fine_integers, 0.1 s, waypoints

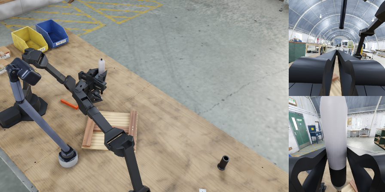R 289 38 449, 98 22 0, 22 -98 0, 32. L 282 47 242, 10 -95 28, -99 -9 4, 2. Camera -453 -778 1339, 59 43 -69, 66 -74 10
28937,3837,44936,-21060,-2266,-21019,3208,28202,4707,24235,10768,-9280,13803,179

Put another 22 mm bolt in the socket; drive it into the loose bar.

28936,3827,44873,-21007,-2414,-21034,2221,28202,4707,24235,10725,-9443,13724,0
